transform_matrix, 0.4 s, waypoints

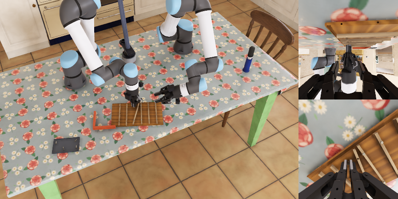R 450 -153 801, 0 1 -100, 86 51 0, 5. L 512 -17 853, -39 -84 -37, 90 -43 1, 48. Camera 1603 -565 2151, -62 28 -73, 42 91 -1
right matrix: -0.505 0.863 0.002 0.450 0.863 0.505 0.005 -0.153 0.004 0.004 -1.000 0.801; gripper: 0.005
left matrix: 0.164 0.905 -0.393 0.512 0.336 -0.426 -0.840 -0.017 -0.927 0.006 -0.374 0.853; gripper: 0.048

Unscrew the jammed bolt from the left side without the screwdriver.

right matrix: -0.562 0.827 0.005 0.451 0.827 0.562 0.005 -0.152 0.001 0.007 -1.000 0.798; gripper: 0.001
left matrix: 0.164 0.904 -0.394 0.512 0.336 -0.426 -0.840 -0.017 -0.928 0.006 -0.374 0.853
